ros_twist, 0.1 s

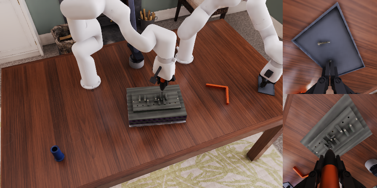R 401 -1 993, 1 0 -100, -84 -55 -1, 30. L 470 665 790, 5 -15 -99, 95 32 0, 2. Camera 1114 -387 1861, -60 23 -77, 35 94 1

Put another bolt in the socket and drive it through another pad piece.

right_twist: {linear: {x: 0.000, y: 0.000, z: 0.000}, angular: {x: 0.00, y: 0.00, z: 0.00}}
right_gripper: {position: 0.000}
left_twist: {linear: {x: 0.000, y: 0.000, z: 0.000}, angular: {x: 0.00, y: 0.00, z: 0.00}}
left_gripper: {position: 0.000}
